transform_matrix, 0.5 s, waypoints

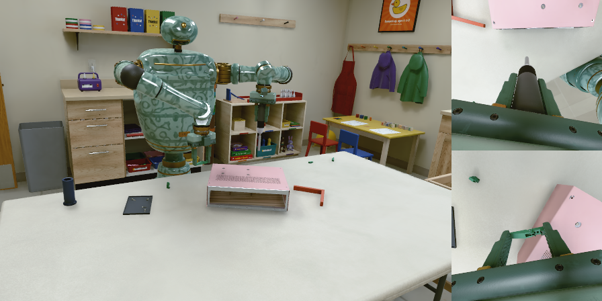R 425 -32 138, 1 1 -100, -14 99 1, 54. L 397 272 292, 1 -1 -100, -71 -71 0, 33. Base. Camera 1630 -583 600, -84 46 -30, 47 88 4
right matrix: -0.991 -0.137 0.010 0.425 -0.136 0.991 0.010 -0.032 -0.011 0.009 -1.000 0.138; gripper: 0.054
left matrix: 0.705 -0.709 0.011 0.397 -0.709 -0.706 -0.011 0.272 0.016 0.000 -1.000 0.292; gripper: 0.033
base: 0.000 0.000 0.000

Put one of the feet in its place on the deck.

right matrix: -0.727 -0.687 0.004 0.400 -0.687 0.727 0.008 -0.043 -0.009 0.003 -1.000 0.138; gripper: 0.045
left matrix: 0.706 -0.709 0.012 0.397 -0.709 -0.706 -0.010 0.272 0.016 -0.001 -1.000 0.293; gripper: 0.000
